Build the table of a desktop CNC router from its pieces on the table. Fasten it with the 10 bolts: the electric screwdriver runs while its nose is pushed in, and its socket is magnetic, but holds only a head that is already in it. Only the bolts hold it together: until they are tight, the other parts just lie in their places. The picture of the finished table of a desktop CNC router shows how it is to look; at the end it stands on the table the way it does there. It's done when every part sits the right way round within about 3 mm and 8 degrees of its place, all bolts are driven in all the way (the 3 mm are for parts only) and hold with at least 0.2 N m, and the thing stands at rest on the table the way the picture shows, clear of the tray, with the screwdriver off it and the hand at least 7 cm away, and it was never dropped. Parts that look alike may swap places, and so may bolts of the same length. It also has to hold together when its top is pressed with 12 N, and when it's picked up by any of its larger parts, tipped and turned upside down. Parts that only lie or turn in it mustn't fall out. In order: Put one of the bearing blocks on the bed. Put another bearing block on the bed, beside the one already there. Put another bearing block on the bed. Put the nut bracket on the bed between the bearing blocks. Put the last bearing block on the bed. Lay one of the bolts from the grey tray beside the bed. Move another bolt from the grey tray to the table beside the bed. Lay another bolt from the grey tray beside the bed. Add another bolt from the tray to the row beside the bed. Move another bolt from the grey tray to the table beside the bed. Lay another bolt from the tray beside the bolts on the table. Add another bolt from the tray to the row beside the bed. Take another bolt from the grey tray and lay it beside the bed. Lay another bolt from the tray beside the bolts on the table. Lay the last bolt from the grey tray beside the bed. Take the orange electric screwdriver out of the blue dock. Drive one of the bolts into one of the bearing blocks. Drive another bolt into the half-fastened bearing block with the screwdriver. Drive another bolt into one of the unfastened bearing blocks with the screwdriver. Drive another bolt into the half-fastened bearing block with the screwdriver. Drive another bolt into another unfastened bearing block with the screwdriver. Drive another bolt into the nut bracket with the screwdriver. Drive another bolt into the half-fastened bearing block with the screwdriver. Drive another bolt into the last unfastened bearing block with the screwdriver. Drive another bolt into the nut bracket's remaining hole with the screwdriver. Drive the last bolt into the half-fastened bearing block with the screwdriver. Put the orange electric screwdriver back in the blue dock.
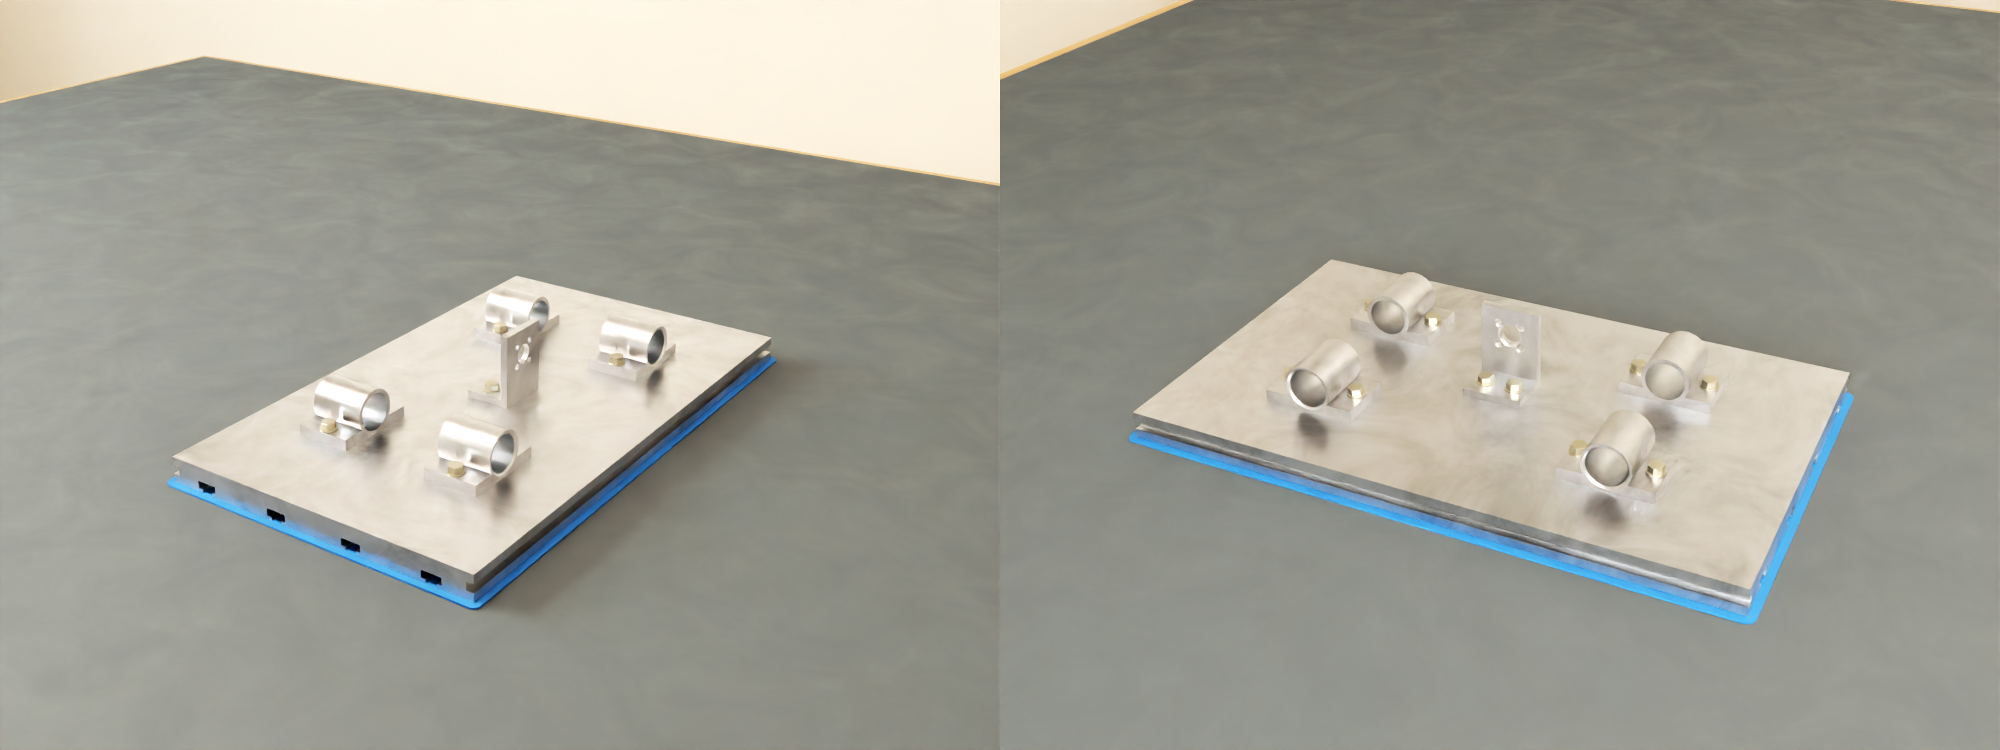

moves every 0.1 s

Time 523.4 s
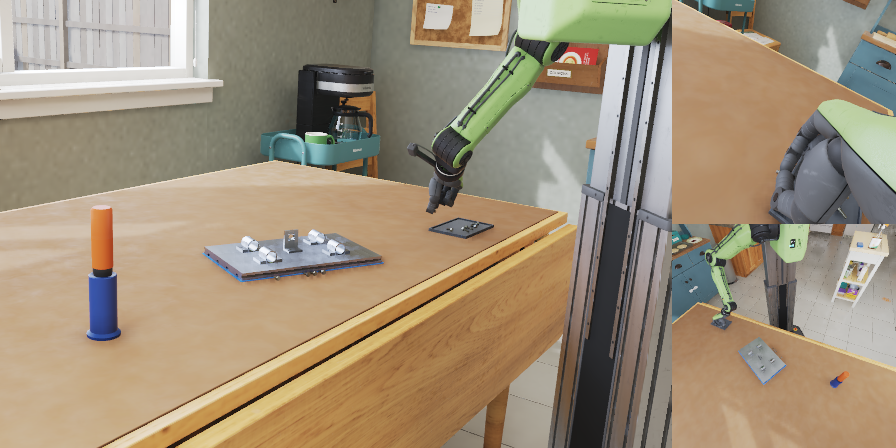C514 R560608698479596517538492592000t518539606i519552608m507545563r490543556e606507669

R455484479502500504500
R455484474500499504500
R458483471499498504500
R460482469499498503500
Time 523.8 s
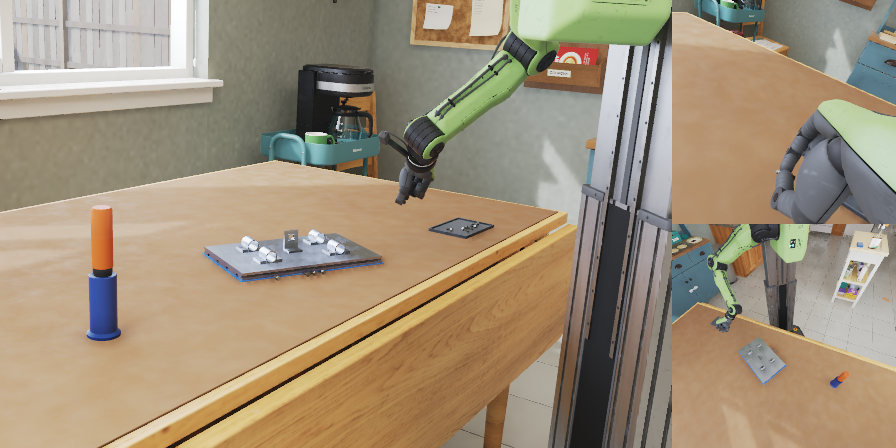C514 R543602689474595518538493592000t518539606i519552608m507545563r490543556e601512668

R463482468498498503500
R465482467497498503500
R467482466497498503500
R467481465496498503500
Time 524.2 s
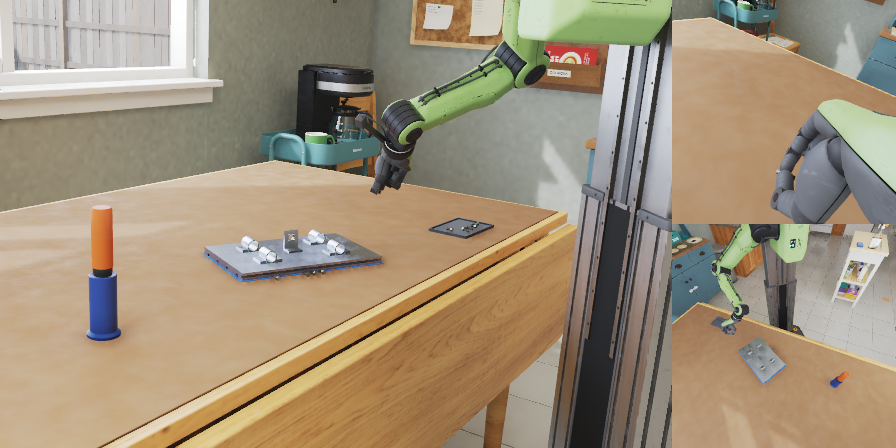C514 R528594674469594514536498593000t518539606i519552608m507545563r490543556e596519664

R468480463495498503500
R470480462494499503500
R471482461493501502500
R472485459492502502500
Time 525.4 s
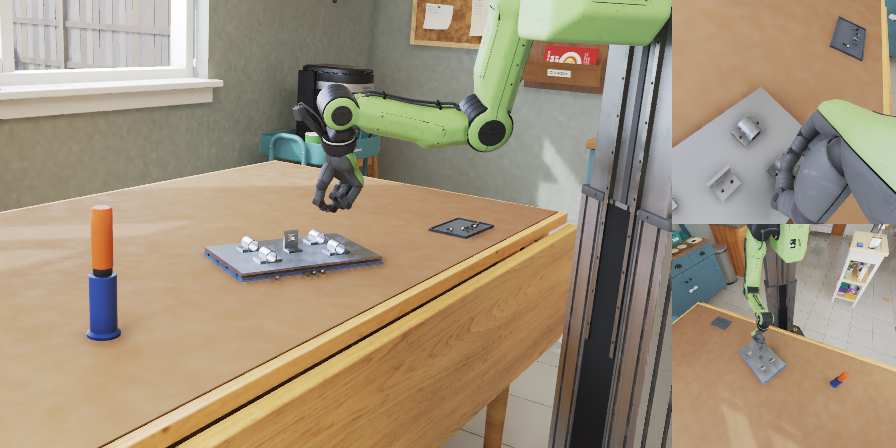C514 R500595622466593487563533571000t518539606i519552608m507545563r490543556e572546624

R504532473494513494500
R506530477496512495500
R507527480497510495500t500503499
R508524483498508495500
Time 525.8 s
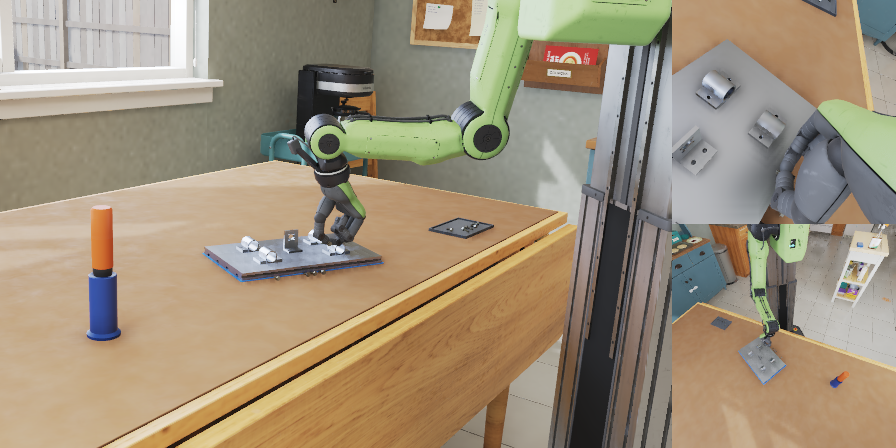C514 R502607613471595486576531557000t518539606i519552608m507545563r490543556e569548614

R508519486498507496500
R507514489499505497500
R504507493
hold
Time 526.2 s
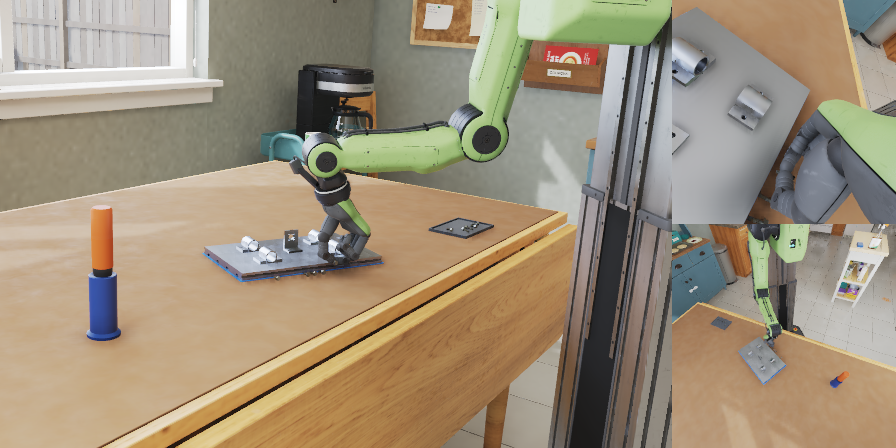C514 R506615608475596487582528550000t518539606i519552608m507545563r490543556e568548610

R500500500500500500500
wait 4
R500500500
R499502501
R499504501
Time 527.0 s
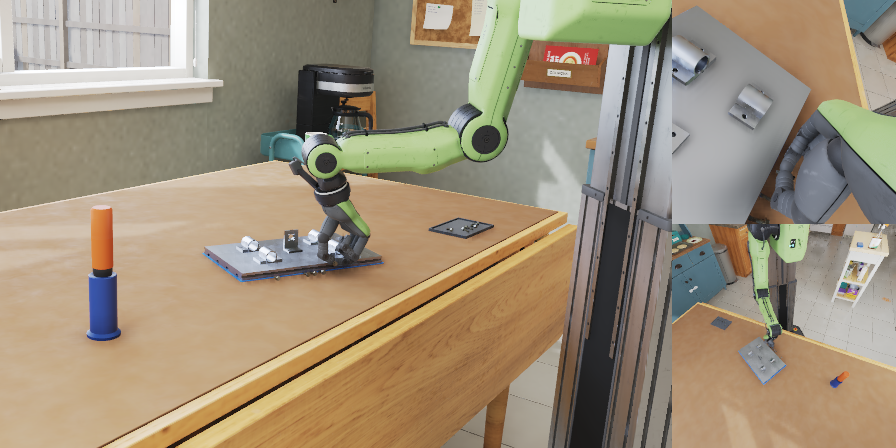C514 R506615608475596487582528550000t518539606i519552608m507545563r490543556e567548610

R499504501
R499504501
R500504501
hold
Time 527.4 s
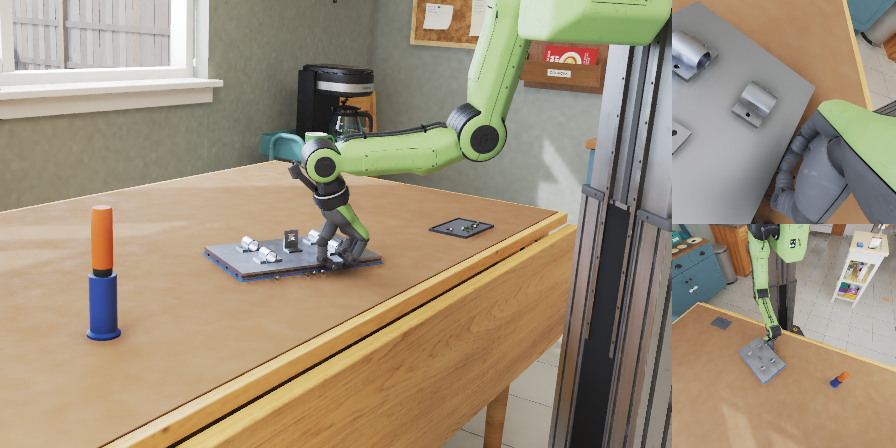C514 R505617608476596487582528550000t518539606i519552608m507545563r490543556e567548610

R500501500
R500502499t500503499i501496498
Rt500501500i500499500
Rt500499500i500501500
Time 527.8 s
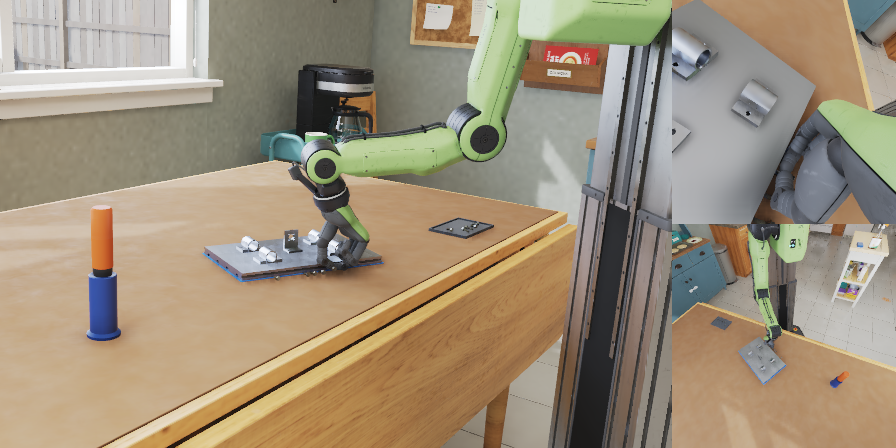C514 R505617608475596487582528550000t518539606i519552608m507545563r490543556e567548610

Rt500497500i500503500
Rt500496500i499504500
R500500500
Rt500499500i499504500
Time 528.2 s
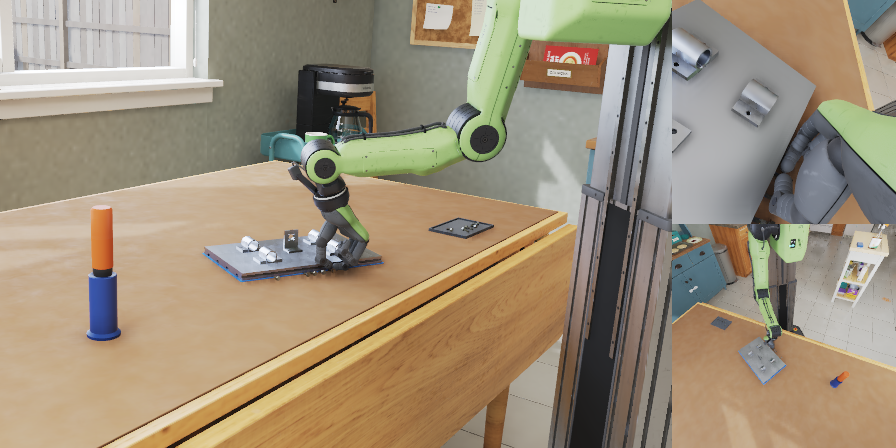C514 R505617608475596487582528550000t518535606i519555608m507545563r490543556e567548610

hold
Rt500501500
hold
hold
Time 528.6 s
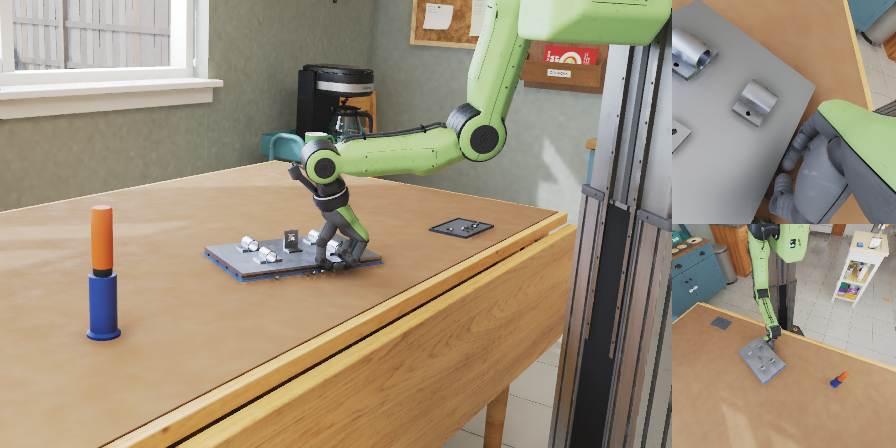C514 R505617608476596487582528550000t518536606i519557607m507545563r490543556e567548610

Ri500502501
hold
hold
hold
Ri499501502
hold
hold
hold
hold
hold
Ri500501500
hold
hold
hold
hold
hold
hold
Ri499501500
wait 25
R500500500
R500495500
R500490500
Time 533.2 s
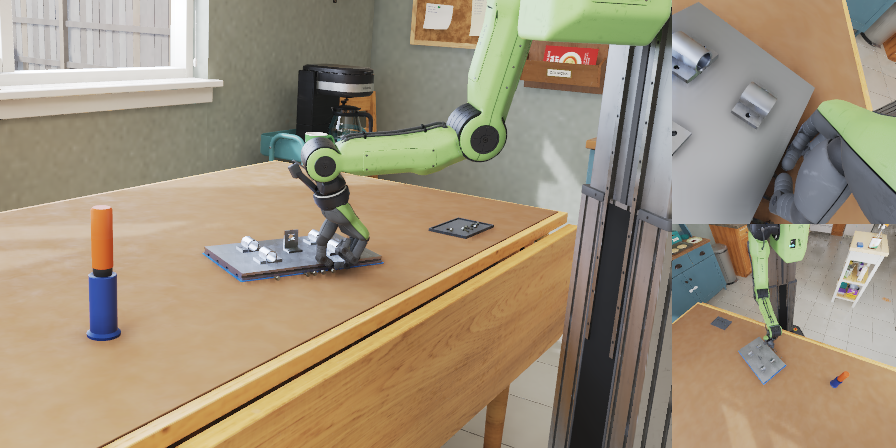C514 R505617608476596487582528550000t518536606i518557608m507545563r490543556e567548610

R500491500i500502500m500499504r500499503
Ri500501500m500499506r500499505
Rt500499500m500500506r500499506
Rm500500506r500499506
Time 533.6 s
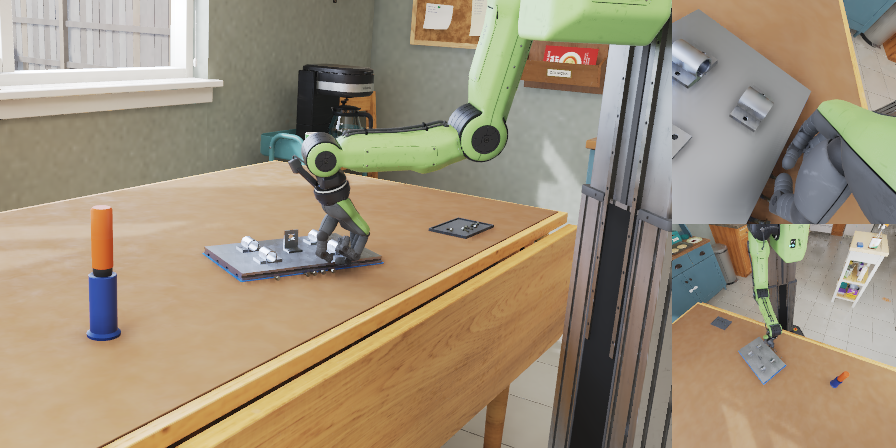C514 R505614608475596487582528550001t518536606i518559608m507544569r490541561e567548610

Rm500499505r500499505
R500499500500500500500r500499504
R500495500m500500502e500496500
R500487500m500500502e500488500
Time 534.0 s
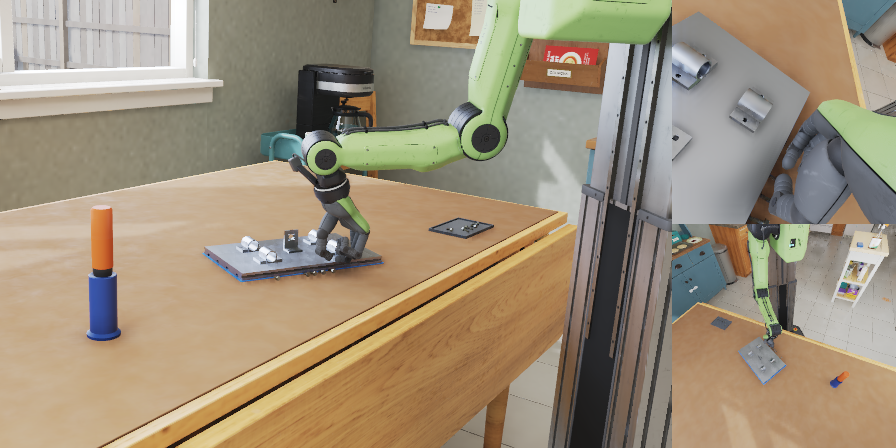C514 R505613608475596487582528550001t518535606i518559608m507543573r490540566e567548610

R500480500e500480500
R500477500e499476500
R500478500e499476500
R500484500e500482500
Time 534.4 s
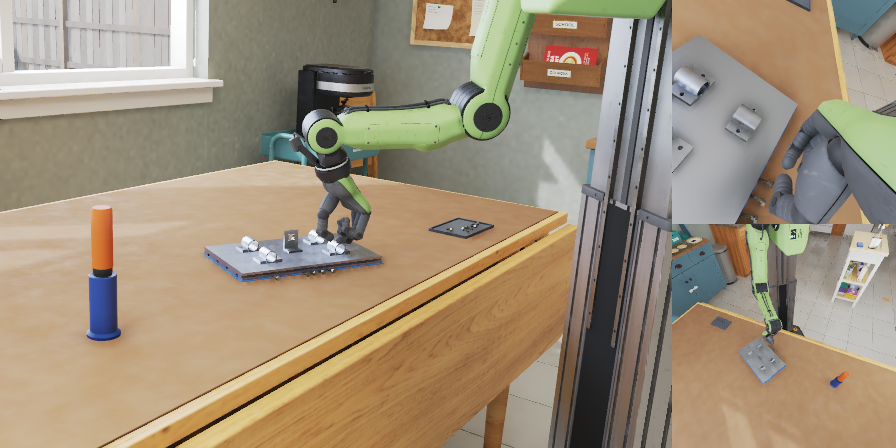C514 R505604608475596487582528550001t518535606i518559608m507543574r490540566e567538610

R500492500
hold
hold
hold
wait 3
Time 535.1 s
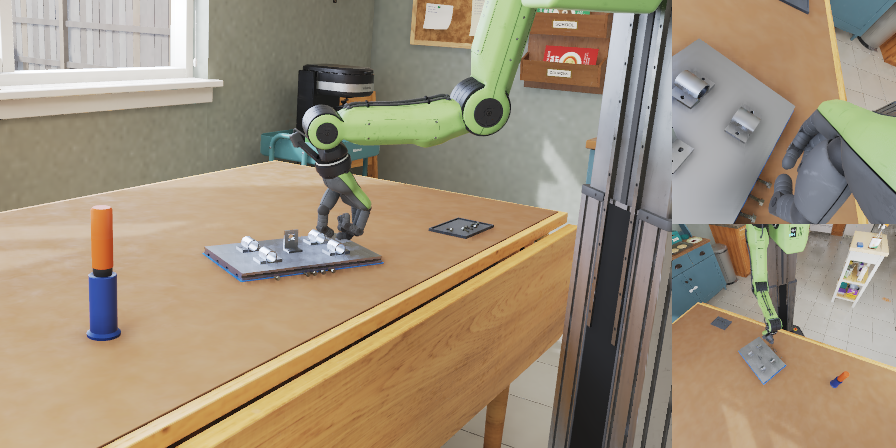C514 R505602608475596487582528550001t518535606i518559608m507543574r490540566e567536610

R501500501 B500500493
R503500504501501500500 B500500481
R507501509503503500500 B500500466
R510501513504505500500 B500500452
